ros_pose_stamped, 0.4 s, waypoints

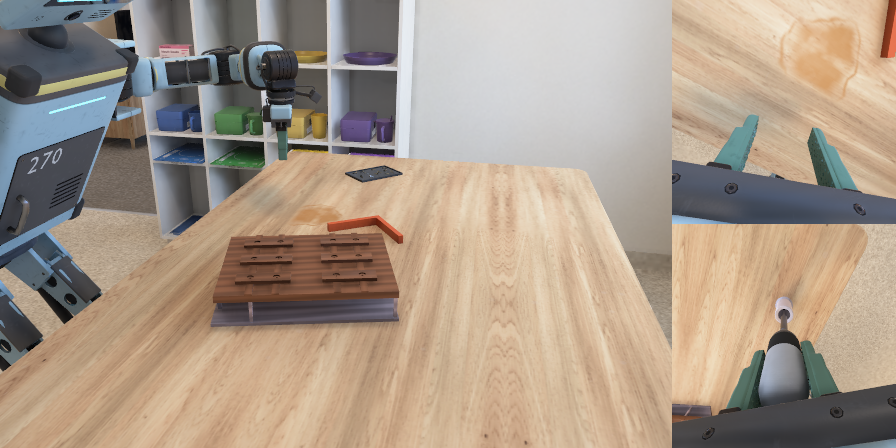R 428 -681 1043, 0 0 -100, -82 -57 0, 36. L 480 329 913, 0 0 -100, 30 -95 0, 54. Base. Camera 961 -984 1286, -24 90 -38, 97 25 -1
right_pose: {position: {x: 0.4275, y: -0.6814, z: 1.0434}, orientation: {x: -0.887, y: 0.463, z: 0.001, w: 0.001}}
right_gripper: {position: 0.0362}
left_pose: {position: {x: 0.4802, y: 0.3289, z: 0.9126}, orientation: {x: -0.989, y: -0.151, z: 0.001, w: 0.002}}
left_gripper: {position: 0.0541}
base: {forward: 0.0000, left: 0.0000, turn_left: 0.000}

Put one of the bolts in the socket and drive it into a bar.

right_pose: {position: {x: 0.4270, y: -0.6816, z: 1.0547}, orientation: {x: -0.887, y: 0.463, z: 0.001, w: 0.000}}
right_gripper: {position: 0.0006}
left_pose: {position: {x: 0.4798, y: 0.3292, z: 0.9114}, orientation: {x: -0.989, y: -0.151, z: 0.001, w: 0.002}}
